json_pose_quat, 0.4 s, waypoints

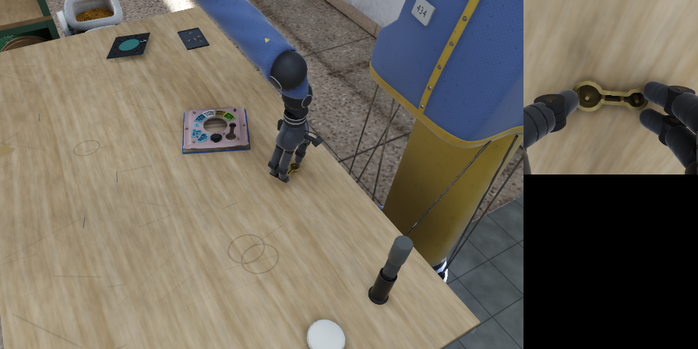R 418 -131 798, 0 0 -100, 90 43 0, 63, tips 0 -44 177, 15 42 178, -15 42 178. Base. Camera 876 565 1696, -31 -59 -75, -89 45 1
{"arm": {"position": [0.418, -0.131, 0.798], "rotation": [0.001, 0.535, 0.845, 0.000], "gripper": 0.063, "thumb": [0.000, -0.044, 0.177], "index": [0.015, 0.042, 0.178], "middle": [-0.015, 0.042, 0.178]}, "base": [0.000, 0.000, 0.000]}

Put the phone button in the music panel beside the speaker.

{"arm": {"position": [0.418, -0.131, 0.796], "rotation": [0.002, 0.539, 0.842, -0.001], "thumb": [0.000, -0.043, 0.177]}}
